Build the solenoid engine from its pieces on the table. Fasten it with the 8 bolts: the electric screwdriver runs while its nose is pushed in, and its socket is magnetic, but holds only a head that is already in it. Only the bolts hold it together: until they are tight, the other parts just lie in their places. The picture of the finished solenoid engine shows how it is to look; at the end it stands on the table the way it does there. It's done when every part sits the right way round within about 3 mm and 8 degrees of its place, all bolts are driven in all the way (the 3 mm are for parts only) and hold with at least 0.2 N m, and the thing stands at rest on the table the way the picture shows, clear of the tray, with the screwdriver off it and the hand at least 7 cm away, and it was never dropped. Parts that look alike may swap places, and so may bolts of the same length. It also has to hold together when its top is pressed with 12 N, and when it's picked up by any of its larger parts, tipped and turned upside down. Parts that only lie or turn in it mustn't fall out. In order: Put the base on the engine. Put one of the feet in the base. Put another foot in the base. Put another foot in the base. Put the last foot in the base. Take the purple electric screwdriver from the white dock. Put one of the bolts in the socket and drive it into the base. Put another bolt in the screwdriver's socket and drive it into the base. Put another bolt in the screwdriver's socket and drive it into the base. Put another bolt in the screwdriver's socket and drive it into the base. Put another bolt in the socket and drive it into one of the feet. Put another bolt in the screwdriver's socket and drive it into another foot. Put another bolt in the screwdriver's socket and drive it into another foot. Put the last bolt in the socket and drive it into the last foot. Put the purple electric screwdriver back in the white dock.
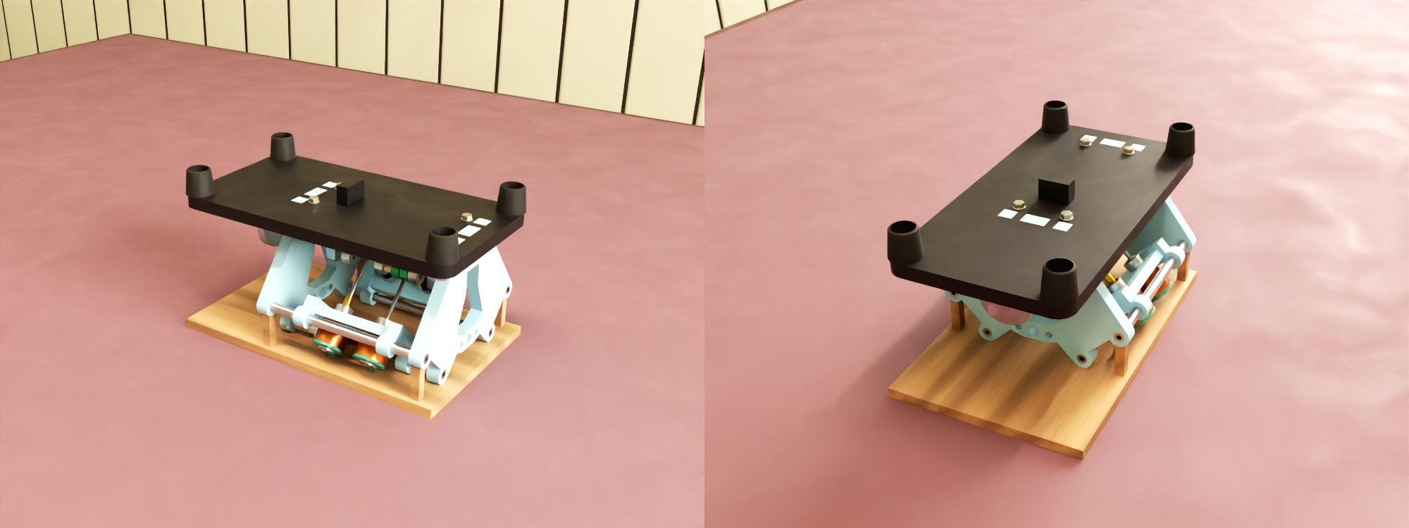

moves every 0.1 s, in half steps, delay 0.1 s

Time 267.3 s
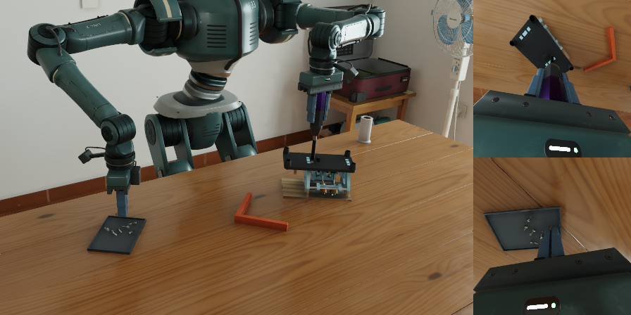C524 R438667528501600501495499600002e388576571 L557620578500600500418500443032e598566641

R533476523509450484500 L483466502500510500500
R542482528510438478500 L477472501500512500500
R546486533507434474500 L477476501500512500500
R548488534507432472500 L474478501500512500500
R548486534504432468500 L469482501500516500500
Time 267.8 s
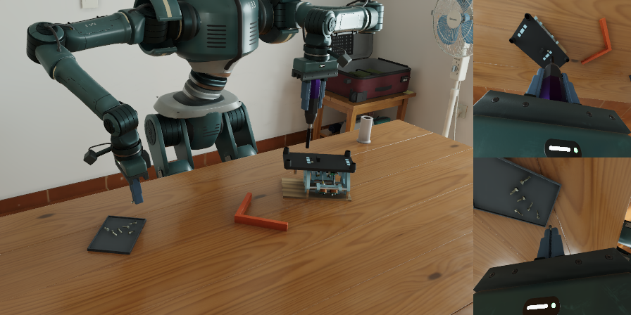C524 R448661535515598512448497585002e387575571 L552611578500600500413500451032e596562639

R546486533501434466500 L464484498500518500500
R546488533497434464500 L462484499500520500500
R548488534495434463500 L462484499500520500500
R548488534495436460500e510500490 L459486500500522500500
R546486533491438458500 L459488500500522500500
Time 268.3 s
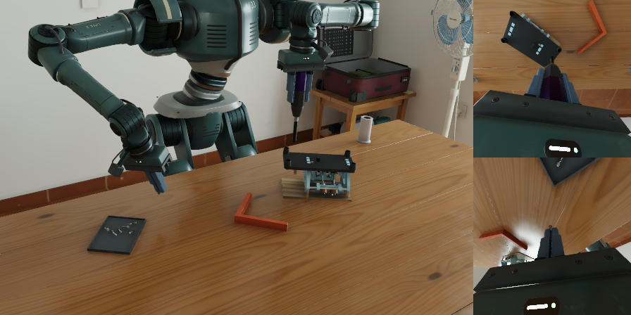C524 R461657544533590528410521537002e389577570 L542607578500600500406500467032e591560635

R544484532488440456500 L458488502500522500500
R546484533487442454500 L458486502500522500500
R544484532483446452500 L458486502499522502500
R542484531482448451500 L458488502499520502500
R543482529481448448500 L458488502500522500500
